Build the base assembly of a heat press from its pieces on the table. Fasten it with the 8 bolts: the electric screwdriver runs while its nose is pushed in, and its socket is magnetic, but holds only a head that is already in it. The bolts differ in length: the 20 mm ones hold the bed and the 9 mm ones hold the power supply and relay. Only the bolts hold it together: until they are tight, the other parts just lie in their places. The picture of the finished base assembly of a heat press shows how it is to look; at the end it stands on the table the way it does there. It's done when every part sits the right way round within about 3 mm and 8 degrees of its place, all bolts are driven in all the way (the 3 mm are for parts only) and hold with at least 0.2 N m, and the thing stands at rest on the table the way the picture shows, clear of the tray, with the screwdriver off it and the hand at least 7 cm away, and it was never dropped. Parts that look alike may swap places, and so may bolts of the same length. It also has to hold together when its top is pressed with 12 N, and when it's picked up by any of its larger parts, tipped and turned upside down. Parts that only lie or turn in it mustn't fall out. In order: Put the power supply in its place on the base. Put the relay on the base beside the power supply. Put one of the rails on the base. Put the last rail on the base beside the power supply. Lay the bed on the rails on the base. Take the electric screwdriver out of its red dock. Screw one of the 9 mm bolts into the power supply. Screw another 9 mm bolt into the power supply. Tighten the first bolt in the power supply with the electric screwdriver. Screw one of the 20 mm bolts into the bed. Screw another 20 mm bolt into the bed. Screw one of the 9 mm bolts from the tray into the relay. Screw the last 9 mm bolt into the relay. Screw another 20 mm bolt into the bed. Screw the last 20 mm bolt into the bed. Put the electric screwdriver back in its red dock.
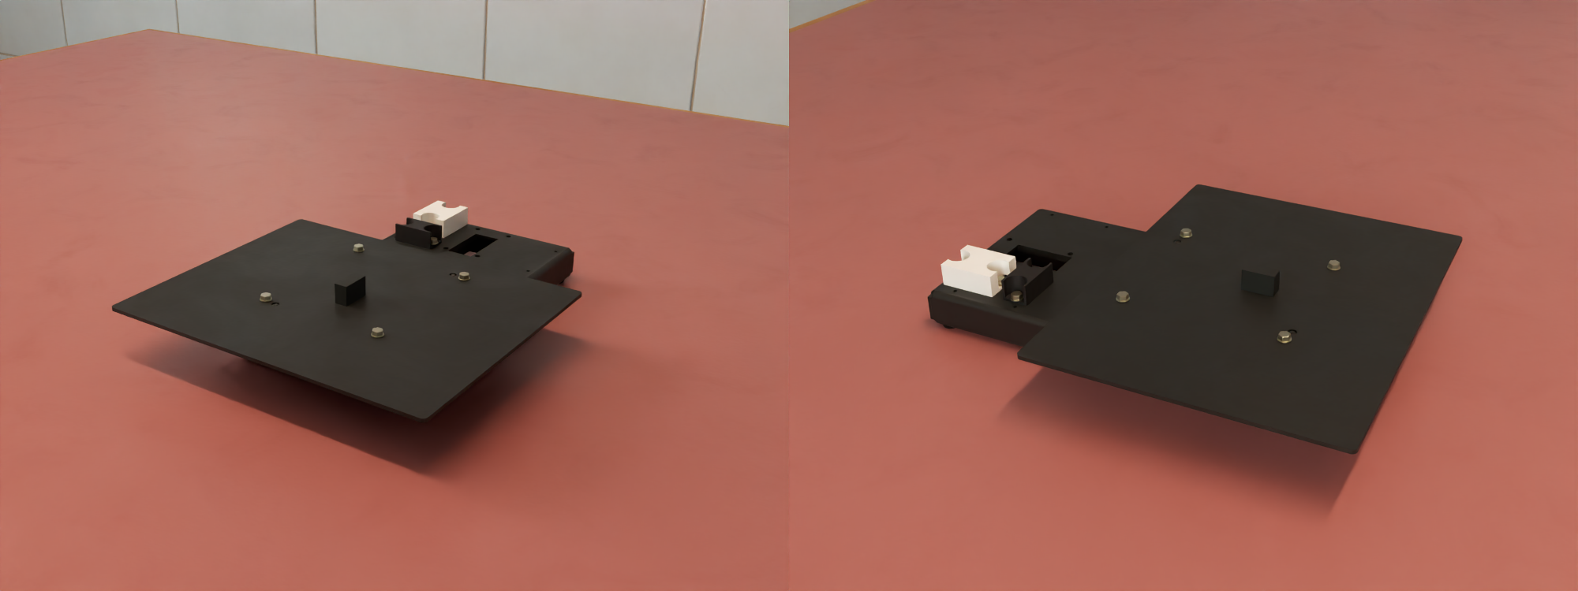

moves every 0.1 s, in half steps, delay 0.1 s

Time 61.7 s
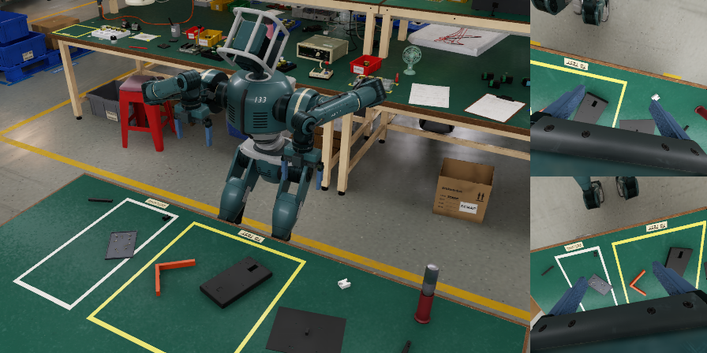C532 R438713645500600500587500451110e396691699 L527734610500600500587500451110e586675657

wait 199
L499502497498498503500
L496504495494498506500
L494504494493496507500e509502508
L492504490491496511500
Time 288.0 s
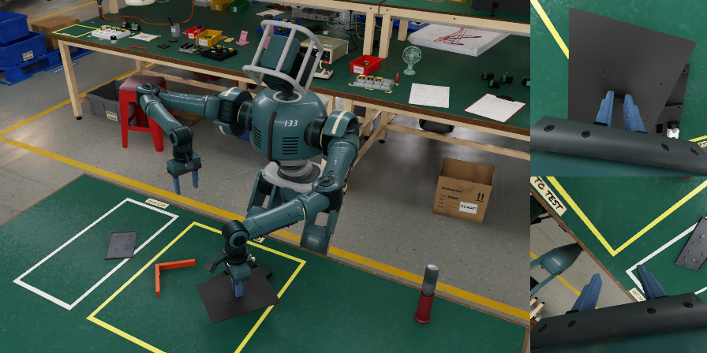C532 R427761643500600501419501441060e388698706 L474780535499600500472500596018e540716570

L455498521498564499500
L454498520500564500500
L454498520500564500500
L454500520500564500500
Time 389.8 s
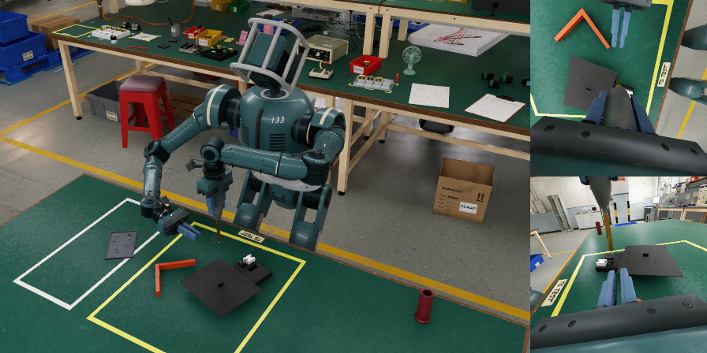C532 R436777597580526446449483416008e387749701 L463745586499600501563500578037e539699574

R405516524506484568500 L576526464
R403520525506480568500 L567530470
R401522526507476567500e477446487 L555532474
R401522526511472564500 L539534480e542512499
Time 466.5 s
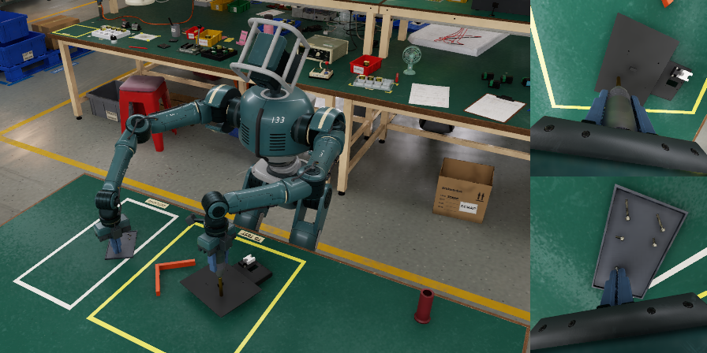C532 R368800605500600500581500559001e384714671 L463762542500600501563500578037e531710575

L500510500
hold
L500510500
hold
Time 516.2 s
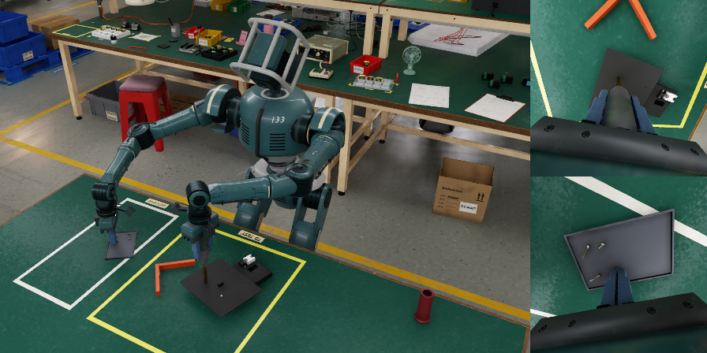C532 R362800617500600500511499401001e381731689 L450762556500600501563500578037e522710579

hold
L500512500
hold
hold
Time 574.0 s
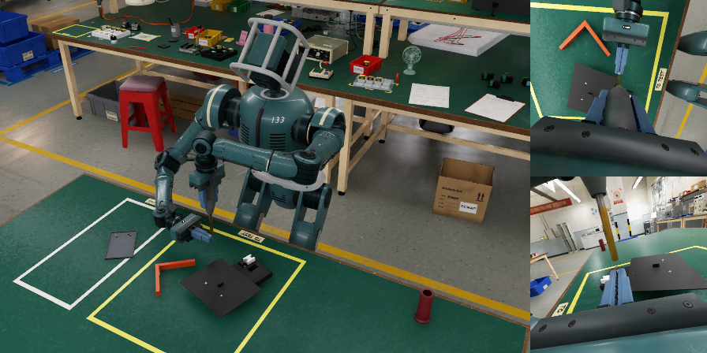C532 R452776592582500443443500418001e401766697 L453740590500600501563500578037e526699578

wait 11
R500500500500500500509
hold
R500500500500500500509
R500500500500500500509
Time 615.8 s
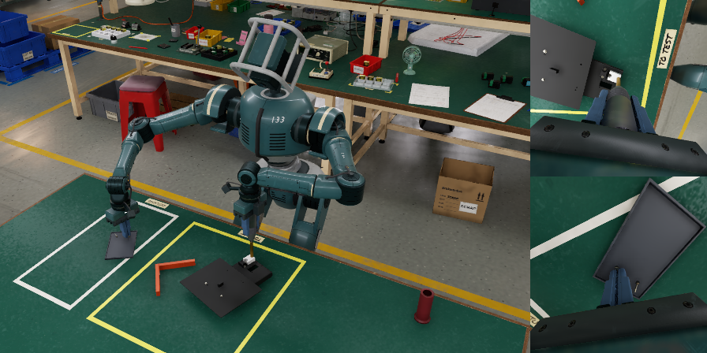C532 R371800627500600500436500423001e379730700 L486765589500600501563500578037e559713572

R505480496498500496500 L497490501
R521470490494500491500 L490474501
R540462483488498482500 L480458501
R565458471480498472500 L465442503
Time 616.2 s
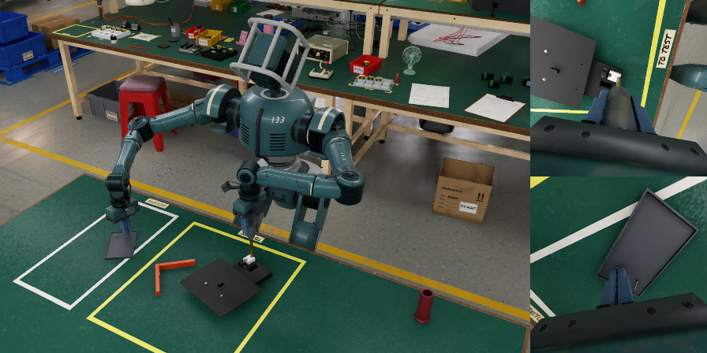C532 R374796626504600497437501423001e379729702 L485762589502600501563498578037e556711572

R583458461475498462500 L449436505
R600464453469496456500 L442440505
R607466450464496453500 L435442505
R609470450464498450500 L433446507
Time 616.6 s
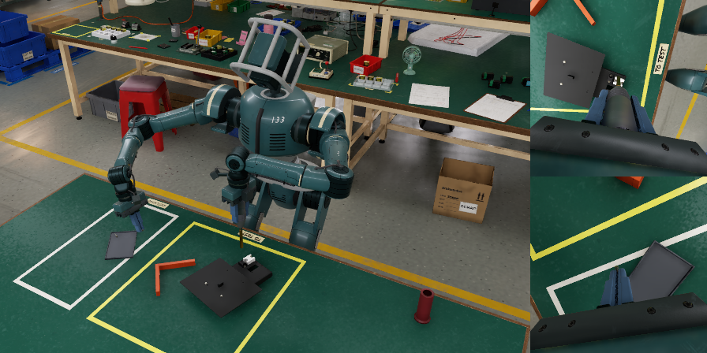C532 R392787617531593479439503421001e379731704 L474750589500600501563499578037e545705572

R608472449464498450500 L433452507
R609476450464496453500 L437460504
R608478451464498453500 L441468502
R607478453462498451500 L453480503
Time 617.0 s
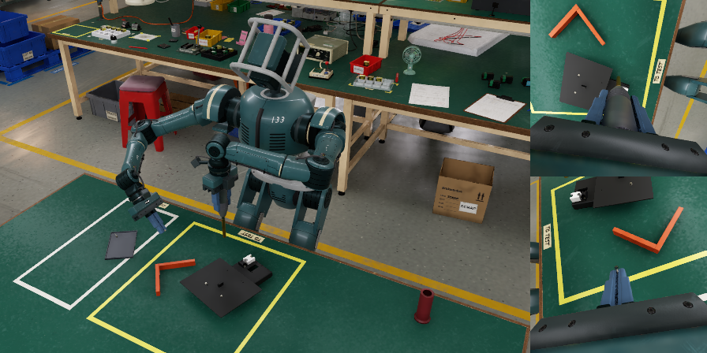C532 R415781607561568459442503419001e382739704 L460741590500600501563499577037e531700576

R604480454462498451500 L465492503
R604482454462498451500 L480500501
R600486458464500453500 L491504499
R587492462467500459500 L498504499
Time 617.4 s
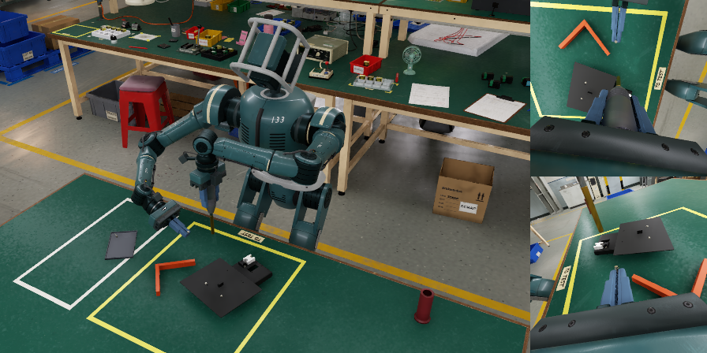C532 R438777598580530447444502417001e391755701 L454739591500600501563499577037e526699578

R570496469474500466500 L500502500
R550498478482500476500e544544481
R532498488488502485500
hold
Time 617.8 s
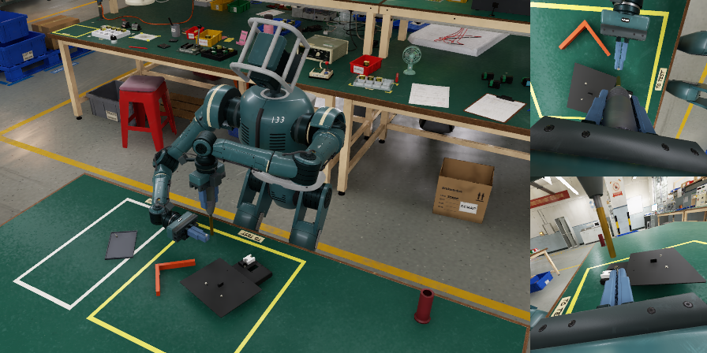C532 R451776592583502444444500417001e401766697 L454740590500600501563500578037e526699578

R504500501
hold
hold
hold
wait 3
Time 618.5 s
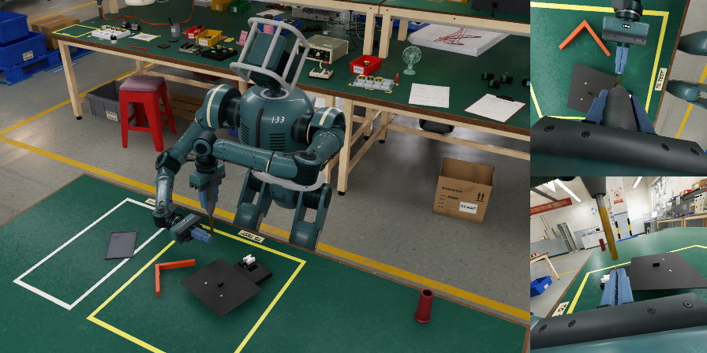C532 R452776592583500444444500417001e401766697 L454740590500600501563500578037e526699578

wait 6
R500500500500500500509
hold
R500500500500500500509
R500500500500500500509
R500500500500500500509
hold
R500500500500500500509
hold
L499498502
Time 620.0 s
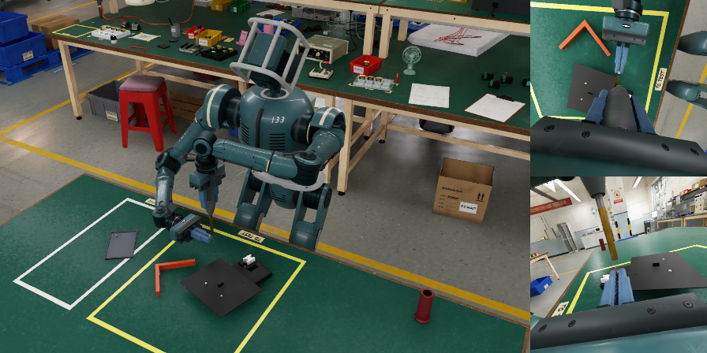C532 R452776592583501444444500417002e401766697 L454740590500600501563500578037e526699578

L492502502
L483506503
L486510503
L494508501
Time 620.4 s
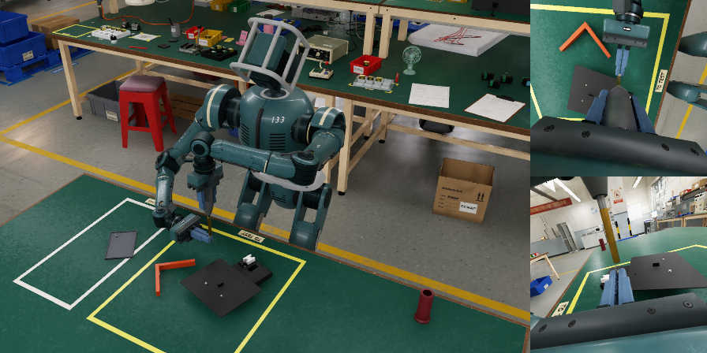C532 R452776592583500444444500417002e401766697 L451742591500600501563499577037e524700578

L500508500
L500510500
R500496500498500499509 L500512500
L500512500
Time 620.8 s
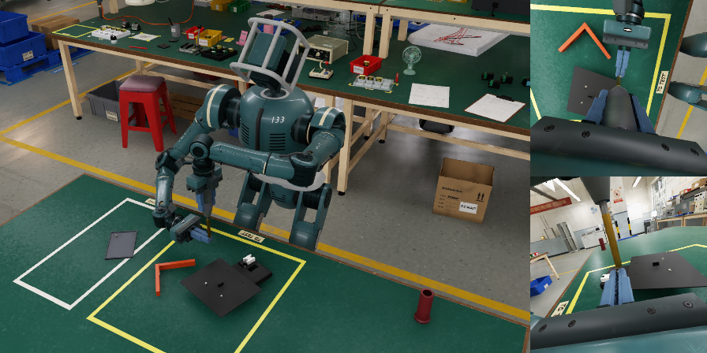C532 R452777592583501444444500417002e401766697 L451743591500600501563499577037e524701578

hold
hold
L500496500
L502490501
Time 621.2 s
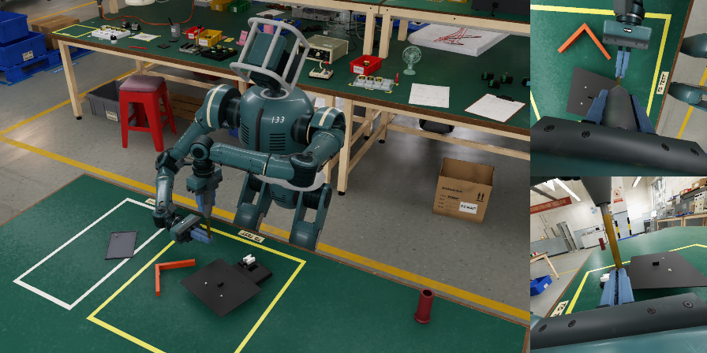C532 R452777592583501444444500417002e401766697 L451743591499600501563499577037e524701578

R500496500 L503492502
L503494507
hold
L501498503
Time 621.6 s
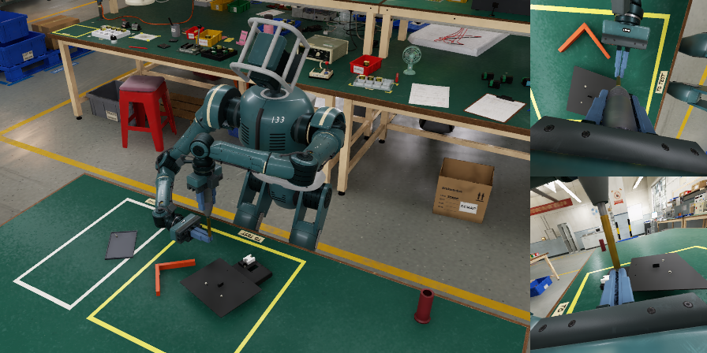C532 R452776592583500444444500417002e402766697 L451742592500600501563500578037e524700578

L501498503
hold
hold
hold
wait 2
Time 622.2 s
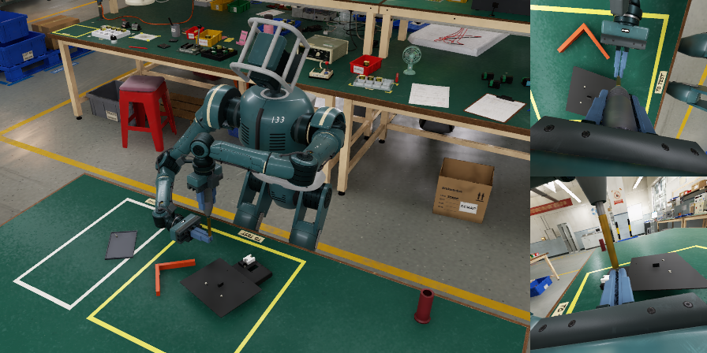C532 R452776592583500444444500417002e402766697 L451742592500600501563500578037e524701578

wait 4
R500498500500500500490
L500498500
L499500497
L499502497
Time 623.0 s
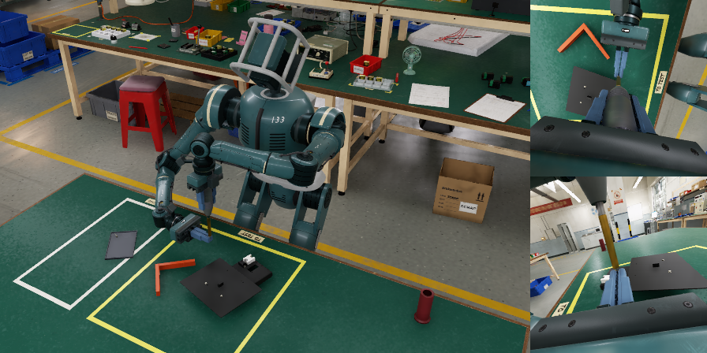C532 R452776592583500444444500417001e402766697 L451743592500600501563500578037e524701578

L500506500
L500510500
L500514500
L500516500
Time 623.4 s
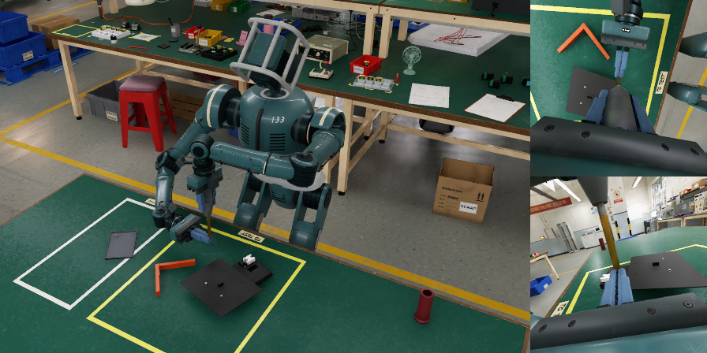C532 R452777592582501443443500418001e401766697 L451744592500600501563499578037e524701578

L500516500
hold
R502492501
L503502499
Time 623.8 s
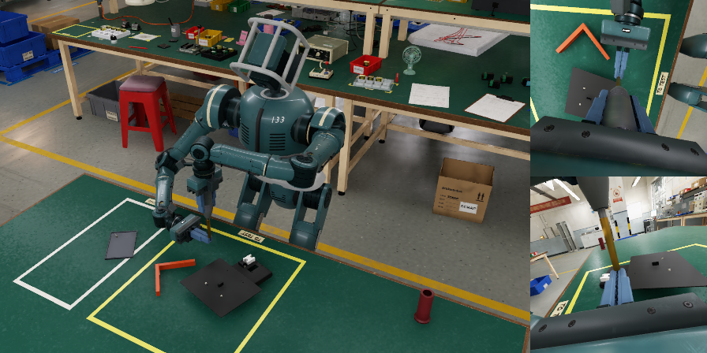C532 R452777592582501443443500418002e401766697 L451745592500600501563499578037e524702578

L500498500
L500496500
L500496500
hold
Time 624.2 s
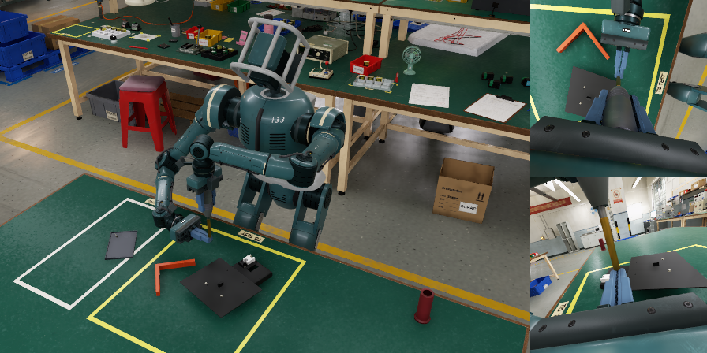C532 R452776592582500443443500418001e401766697 L451744592500600501563499578037e524701578

hold
hold
L500502500
hold
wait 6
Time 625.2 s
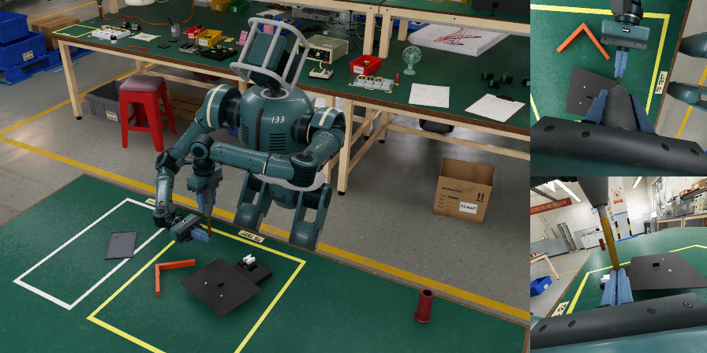C532 R452776592583500444444500417001e401766697 L451744592500600501563499578037e524701578

hold
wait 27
R500498500500498500514
R500498500500498500513
hold
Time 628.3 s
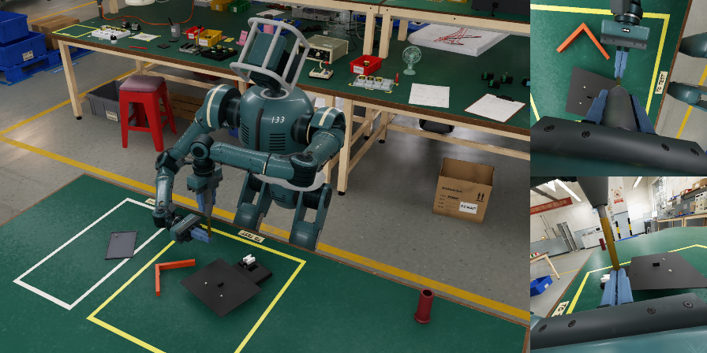C532 R452776592583501444444500417009e401766697 L451744592500600501563500578037e524701578

hold
hold
R499504502
R494504506 L501496498
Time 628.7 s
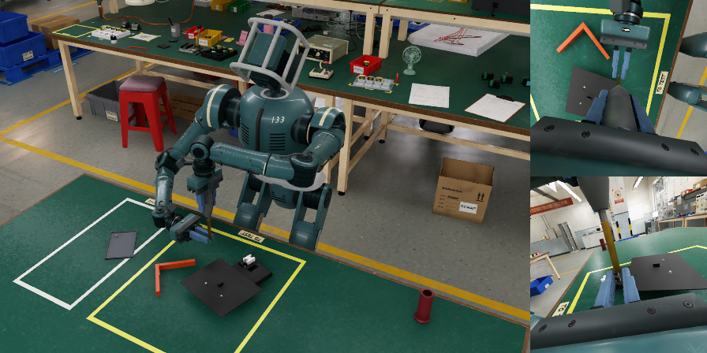C532 R452776592583500444444500417014e401766697 L451744592500600501563499578037e524701578

R483502511503500502500 L508494491
R467500517507500507496 L516490479
R449500524516500513500 L527488465
R431504529524502518500 L539490451
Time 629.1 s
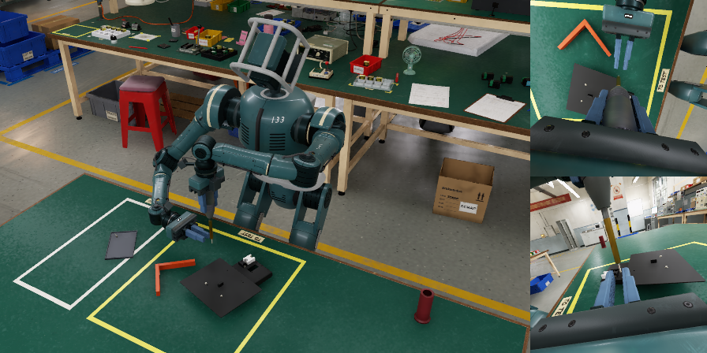C532 R445776595583508444444502417010e397762700 L455743588500600501563500578037e528701577

R419506528531502525500 L551494437
R414506530537504531500 L560498427
R409508529540504534500 L563506422
R409512533542506535500 L562512423
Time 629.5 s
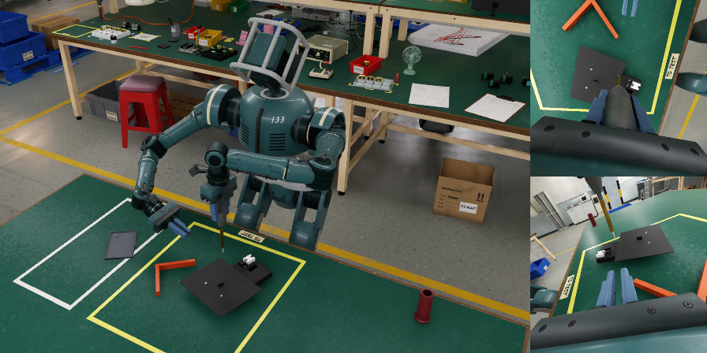C532 R428778601576538448441511420010e386747704 L467743573499600501563500578037e541702573

R404516533542508535500 L560518427
R403518535541508536500 L554522435
R403520535539510535500 L542528451
R403522535538512537500 L527532465
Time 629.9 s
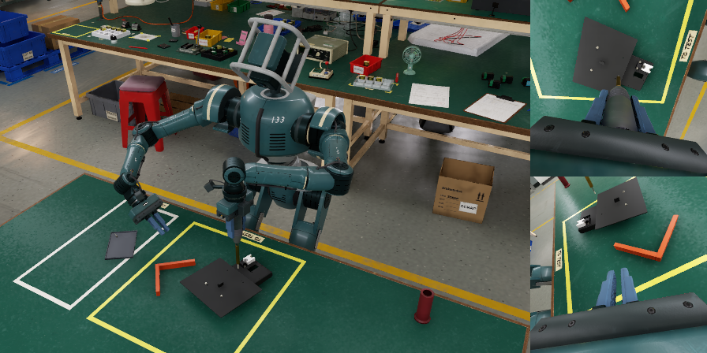C532 R407781608559570460432517429010e381735705 L478748560499600501563500578037e551705572

R405524536538512537500 L513530480
R405522536537512539500 L505524492
R402524536536512540500 L501516498
R400524535534514539500 L500510500
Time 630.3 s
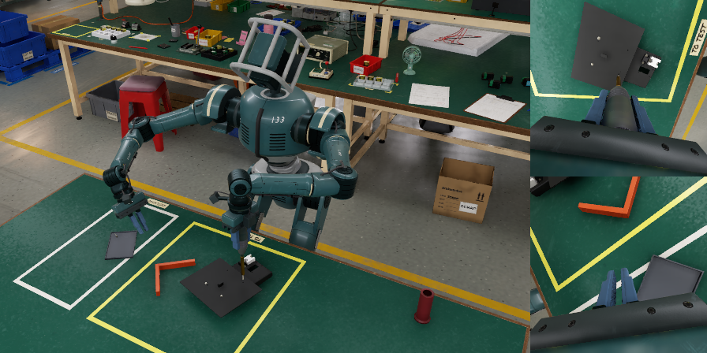C532 R386786615533592477421513440010e379730702 L480754557500600501563500578037e553708572

R403528535532514538500 L499508502
R410530532531512537500 L499506502
R428530527524510533500
R449530519516508523500
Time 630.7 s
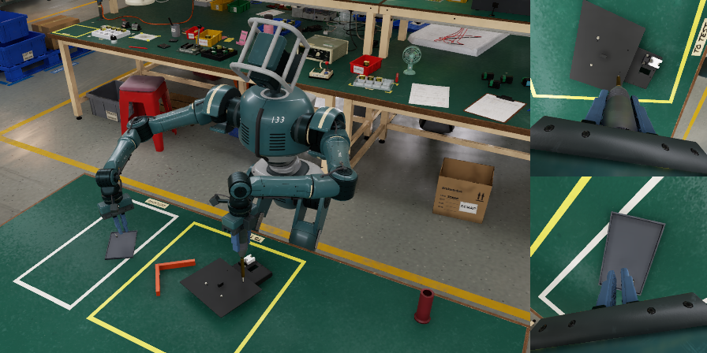C532 R367792622507600496414504450010e379728697 L480756557500600501563500578037e553709572

R471526512510504514500
R487520506 L500498500
R496512502501500503500
hold
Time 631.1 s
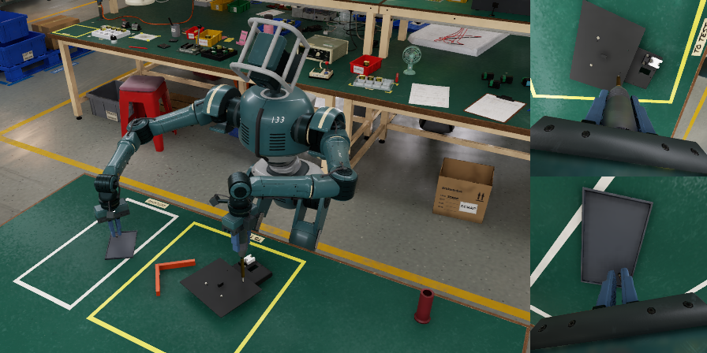C532 R363797623500600500413500451010e379729696 L480756557500600501563500578037e553709572

hold
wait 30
R500502500
R500506500
R500510500
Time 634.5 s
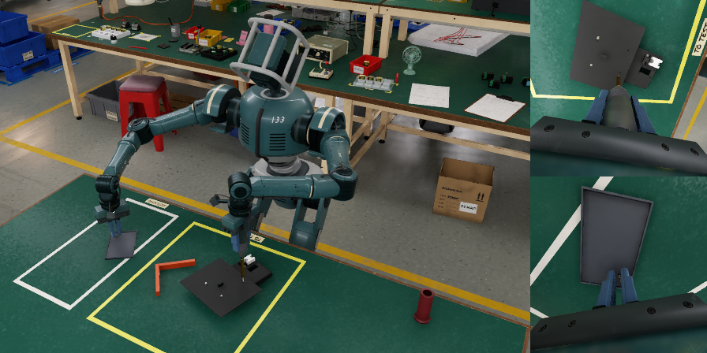C532 R363797623500600500413500451010e379729696 L480756557500600501563500578037e553709572

R502510501
R502510501
R502510501
R500508500
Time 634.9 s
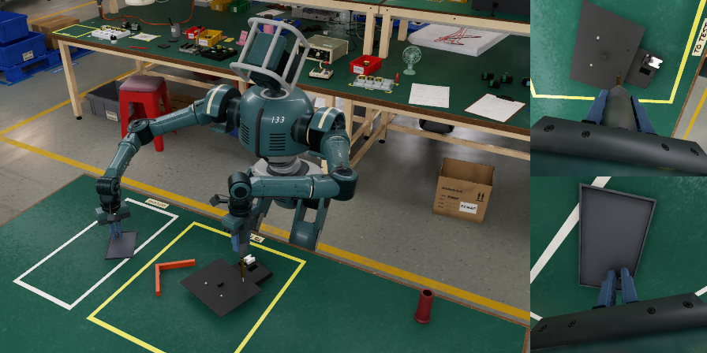C532 R364799623500600500413500451010e380730696 L480756557500600501563500578037e553709572

R500506500
hold
R499502502
R500502500
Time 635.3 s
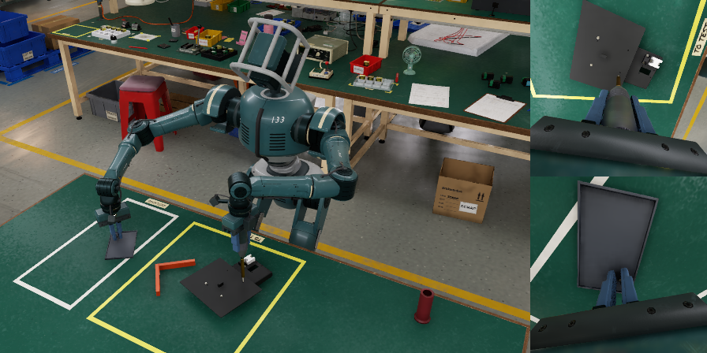C532 R364800623500600500413500451010e380731696 L480756557500600501563500578037e553709572

R500504500
hold
R500500500
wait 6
R500500500500500500490
hold
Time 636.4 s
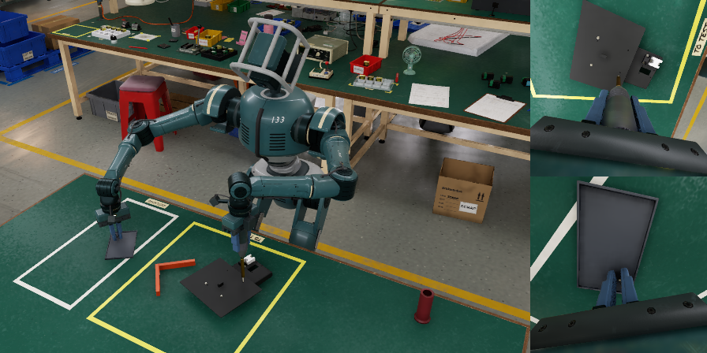C532 R363800623500600500413500451010e380731695 L480756557500600501563500578037e553709572

hold
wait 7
R500498500
R500496500
R503494499
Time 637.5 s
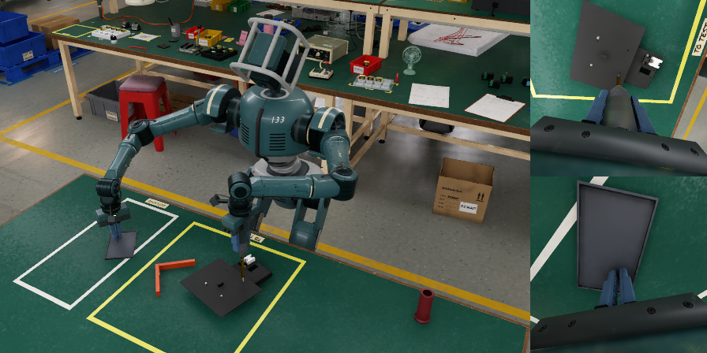C532 R364800623500600500413500451006e380730695 L480756557500600501563500578037e553709572

R507492497
R508494495
R509498494
R510502495
